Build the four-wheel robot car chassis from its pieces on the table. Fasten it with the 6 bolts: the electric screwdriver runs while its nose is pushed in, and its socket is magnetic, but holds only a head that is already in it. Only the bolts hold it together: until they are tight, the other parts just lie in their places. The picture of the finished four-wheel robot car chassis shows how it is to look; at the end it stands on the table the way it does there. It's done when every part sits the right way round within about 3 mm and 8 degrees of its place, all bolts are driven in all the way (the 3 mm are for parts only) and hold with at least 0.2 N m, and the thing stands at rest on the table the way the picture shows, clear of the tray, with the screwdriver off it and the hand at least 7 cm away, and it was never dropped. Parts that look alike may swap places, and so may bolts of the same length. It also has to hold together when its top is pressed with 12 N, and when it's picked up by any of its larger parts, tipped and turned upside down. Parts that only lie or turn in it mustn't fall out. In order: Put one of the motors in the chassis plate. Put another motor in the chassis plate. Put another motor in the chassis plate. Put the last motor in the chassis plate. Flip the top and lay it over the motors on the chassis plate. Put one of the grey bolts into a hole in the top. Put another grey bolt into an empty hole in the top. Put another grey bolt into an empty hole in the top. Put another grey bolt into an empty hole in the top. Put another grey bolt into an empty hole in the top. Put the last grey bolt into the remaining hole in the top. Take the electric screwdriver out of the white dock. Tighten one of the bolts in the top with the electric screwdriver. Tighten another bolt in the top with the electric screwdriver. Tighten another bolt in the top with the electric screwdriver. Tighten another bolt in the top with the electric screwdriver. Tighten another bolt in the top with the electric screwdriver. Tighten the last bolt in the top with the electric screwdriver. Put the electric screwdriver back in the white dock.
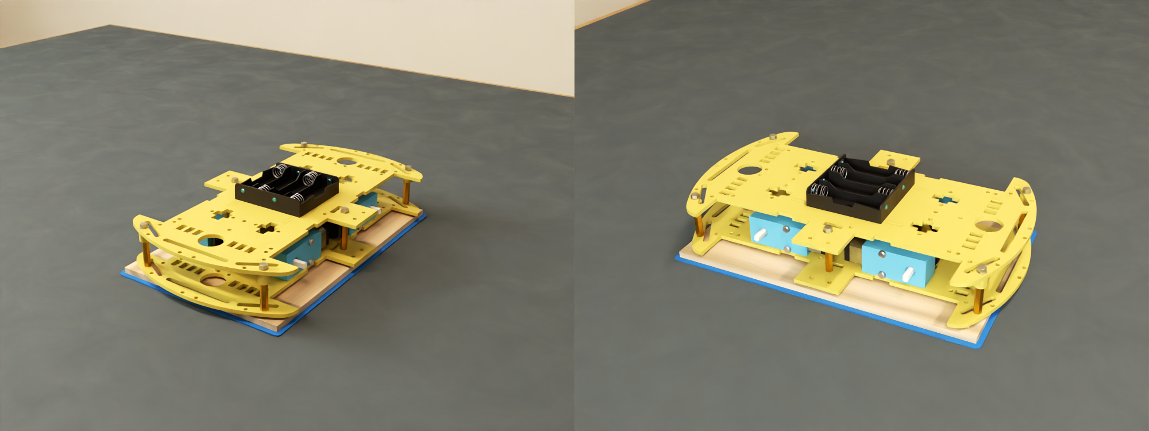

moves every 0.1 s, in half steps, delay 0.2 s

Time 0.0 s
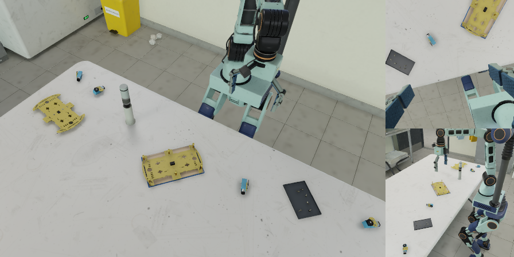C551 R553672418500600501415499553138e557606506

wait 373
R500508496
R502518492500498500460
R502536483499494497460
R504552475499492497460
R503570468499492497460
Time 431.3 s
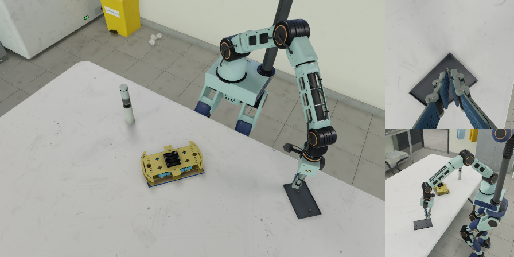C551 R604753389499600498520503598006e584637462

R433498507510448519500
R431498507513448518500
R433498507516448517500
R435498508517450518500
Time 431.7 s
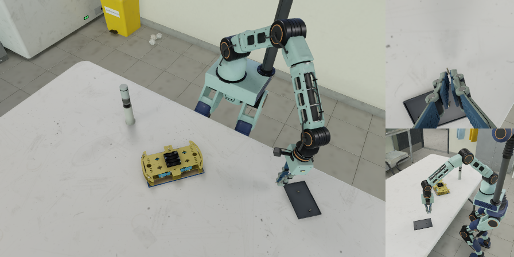C551 R589753391485599502481495598006e580636461

R433496507517450518500
R433496507518450517500
R433496507521450516500
R432498509524452515500e480508487
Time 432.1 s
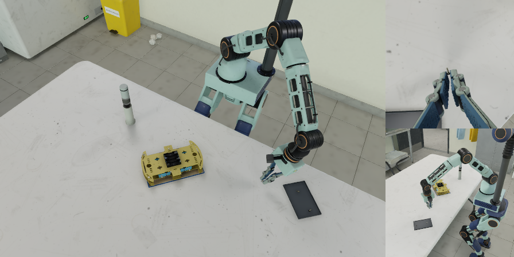C551 R576752392472596506451481585006e578637460

R433498507527454514500
R433496507528452515500
R435496507528454515500
R433496507529454513500
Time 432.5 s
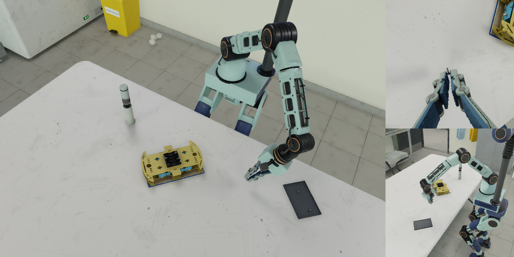C551 R560751394458590511425459552006e573638457

R431496507532454512500
R434496506533456511500
R434498506535458511500
R433498507535460511500
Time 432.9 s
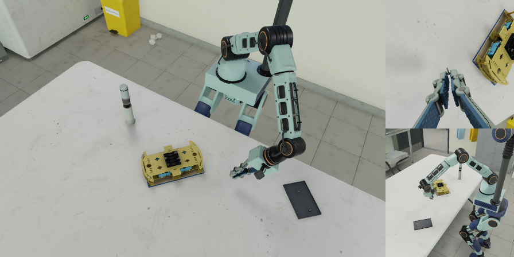C551 R545750395446583515418444512006e570640455

R435496508537460511500
R435496508538460509500
R433498507540462510500
R435496508541464508500
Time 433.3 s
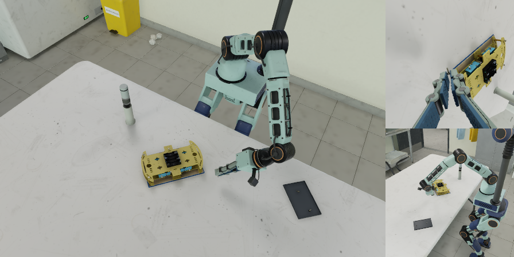C551 R530750397435574518425441470006e566642452

R433496507543464509500
R433496507544466507500
R433496507545468508500
R433494507545470508500
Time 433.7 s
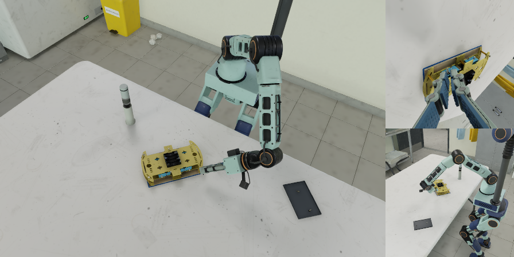C551 R516749398426563522441453434006e562646449

R433494507546470506500
R435496508546472506500
R442502508543476505500
R452506506537480503500
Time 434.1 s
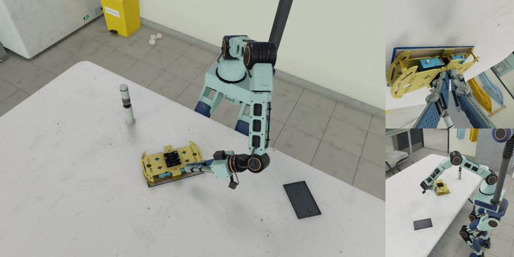C551 R501748401418551525460479411006e558650446

R466510505525486504500
R478512502516492504500
R488514501508496502500
R496510500
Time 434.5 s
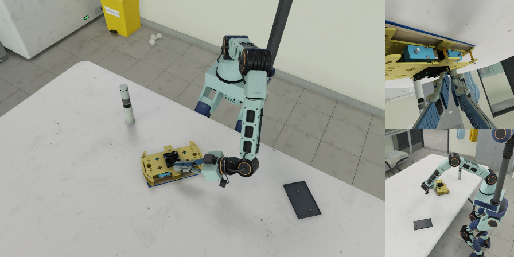C551 R493750402414544526471498404006e556655443

R500506500
hold
hold
hold
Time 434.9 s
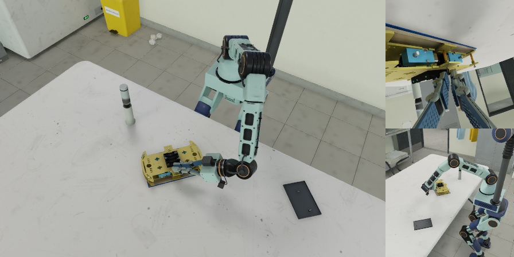C551 R493752402413543525471498404006e556656443

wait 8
R501500498
R502502496
R501504498
R500506500
hold
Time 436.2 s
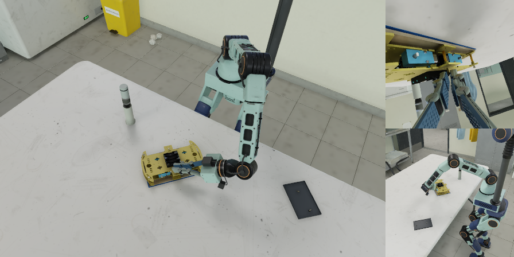C551 R493752401413543525471498404006e556656443

R500506500
R498506499501500498500
hold
R497506501502500501500
R497506501501500503500
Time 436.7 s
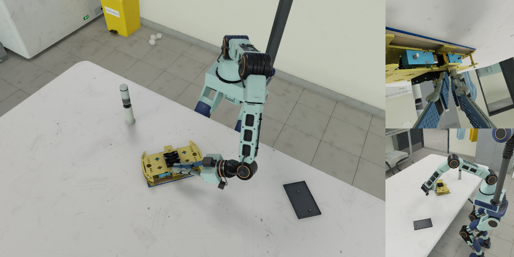C551 R493752401413543526471499404006e556657442

R497506501503500508500
R500504500504500514500
R503504499506500519500
R504504500507500522500
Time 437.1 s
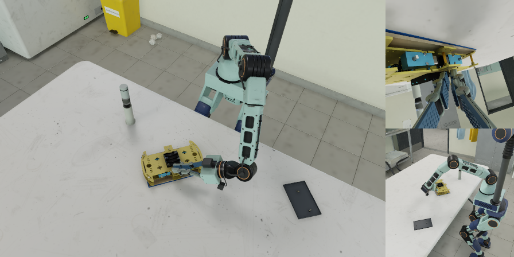C551 R492753401411538526471499404006e558661441

R504504500506500519500
R503504499504500514500
R503502499503500508500
hold
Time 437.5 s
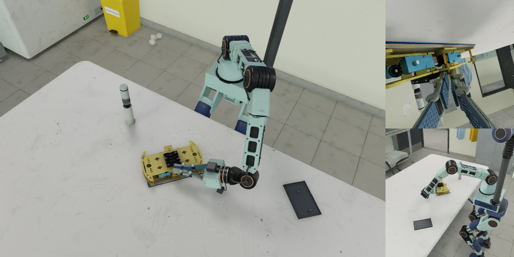C551 R493754401407524528471499404006e562669438

hold
hold
hold
hold
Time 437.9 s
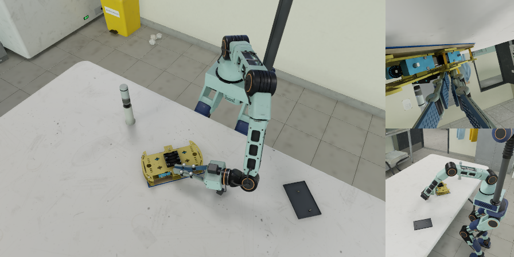C551 R493754401406522528471499404006e563671438

hold
R500500500500500500504
hold
hold
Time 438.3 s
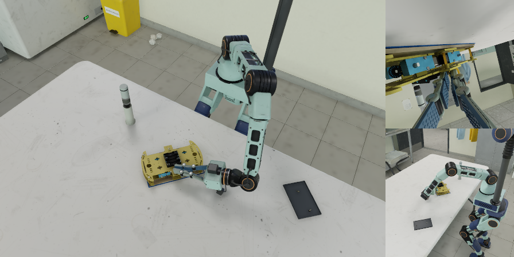C551 R493754401406522528471499404006e563670438

hold
hold
hold
hold
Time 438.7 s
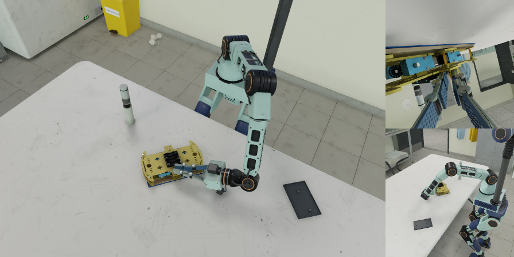C551 R493754401406522528471499404010e563670438

R500500500500500500505
hold
hold
R500500500500500500497
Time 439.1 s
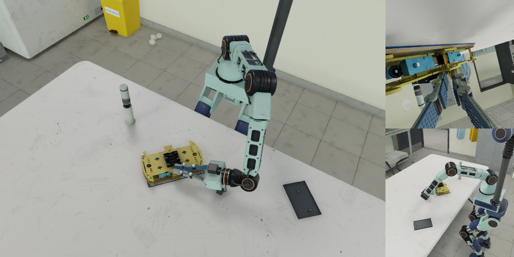C551 R493754401406522528471499404015e563670438

hold
hold
hold
hold
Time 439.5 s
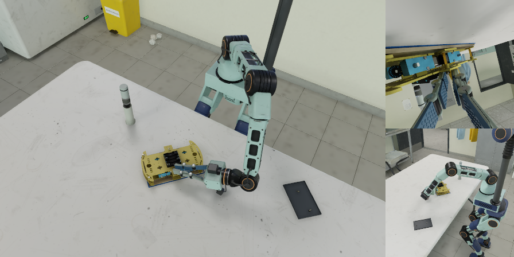C551 R493754401406522528471499404012e563670438

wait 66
R500498500
R500496500
R500490500
R505482498
R514476496499498497510
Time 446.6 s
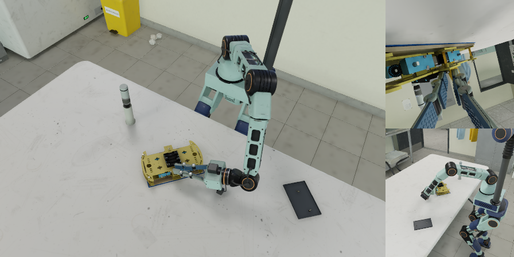C551 R493753401406522528471499404012e563670438

R526472493501498494500
R541474490503498490500
R560484484504496484500
R577492479505494478500
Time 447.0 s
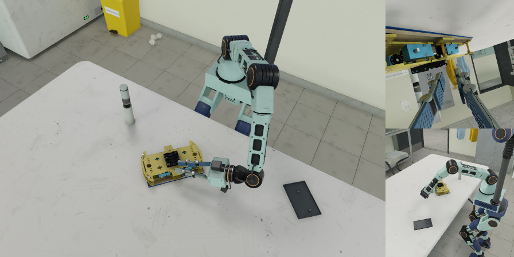C551 R499747399407526527473501404022e564664440

R586500478507492474500
R593506474508490472500
R597508470507488470500
R595508473507488470500
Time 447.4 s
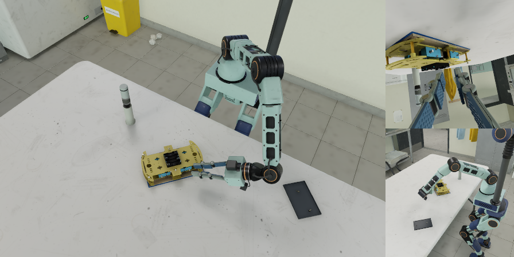C551 R518747394412542522480510403022e567658443

R594508473507486470500
R596508472504486471500
R596508472504486471500
R597506474504484471500
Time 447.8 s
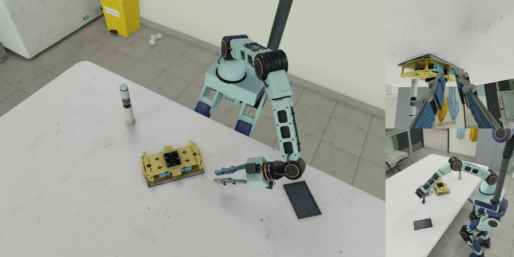C551 R536748389420558517492517402022e569656444

R594508475504484471500e500498500
R595508473504484471500
R594510473503482472500
R598510473502480471500
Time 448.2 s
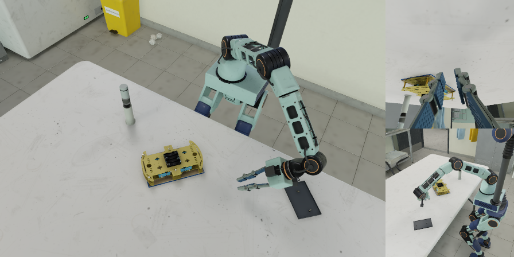C551 R558750383433574511507521402022e571655445

R595508473501482473500
R594506473501482473500
R596508472499480472500
R594508473499480472500
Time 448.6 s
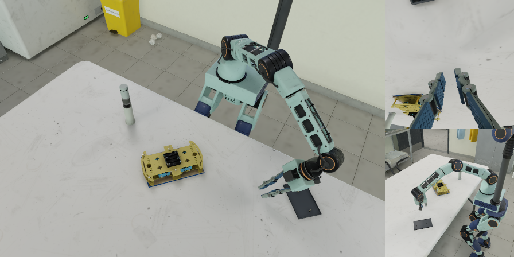C551 R579751377449586504525519405022e573657445

R595508471498480474500
R594508473496480473500
R593508474495480475500
R583508476496480478500
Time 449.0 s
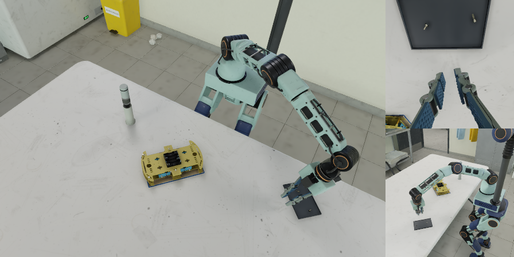C551 R603753370469595496544510411022e577662443

R568512479496484482500
R544512485496490486500
R524510492497494492500
R512508495498498495500
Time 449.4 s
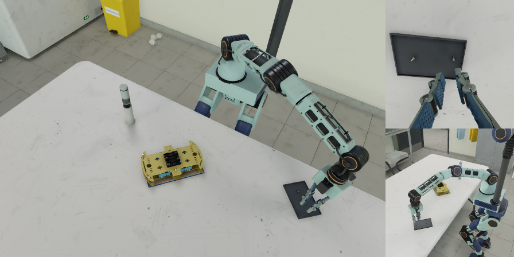C551 R618755366483598490555501417022e580667443

hold
R500502500
hold
hold
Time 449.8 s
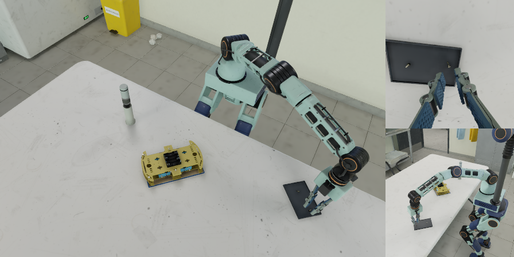C551 R619756365485598490556500417022e580668442

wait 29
R500502500500498500489
R500508500
R500516500500498500500
R500522500500496500500
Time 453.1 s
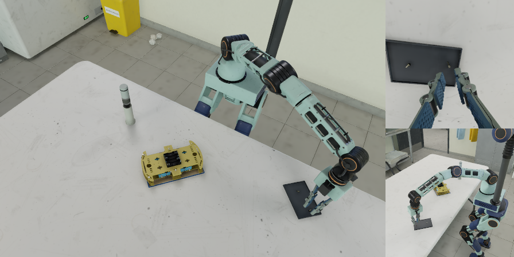C551 R619757365486598489557499418012e580668442

R500524500500496500500
R500520500500496500500
R503516499
R502510501
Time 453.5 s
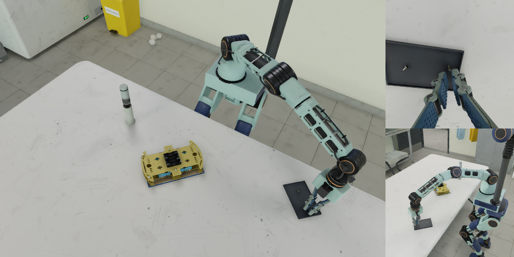C551 R619761365486598489559500419011e580670442

R500506500
hold
hold
R499504502500500500495
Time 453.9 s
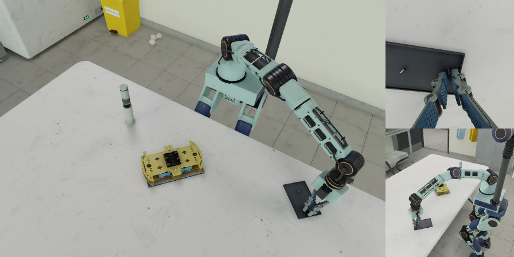C551 R619763365486598489559499420011e580670442

R499504502500500500495
R500502500500500500493
R500498500
hold
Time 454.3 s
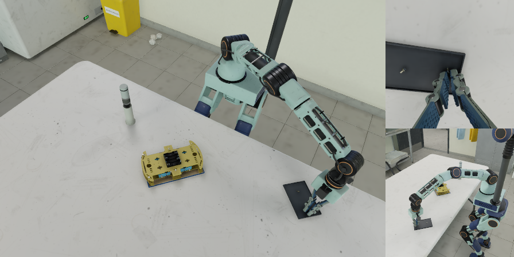C551 R619763366486598489559499420006e580670442

R500504500
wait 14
R500502500
R500496500
R500490500
R500478500
